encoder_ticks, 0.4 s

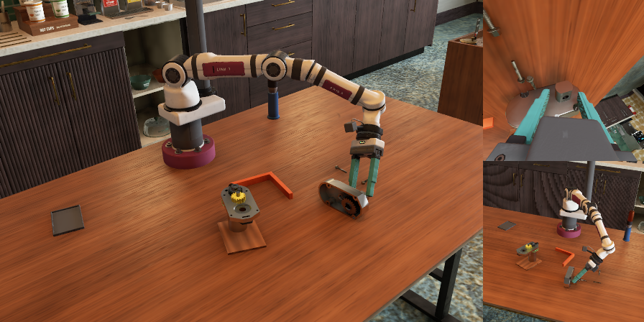R joints -34 78 36 -70 87 -59, 556 178 49, 35 -57 -75, 91 4 40, 50. Camera 1208 -676 737, -70 52 -49, 61 79 -5
1662,2941,2461,1255,3034,1372,50

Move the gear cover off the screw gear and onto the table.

1669,2958,2447,1256,3023,1373,50
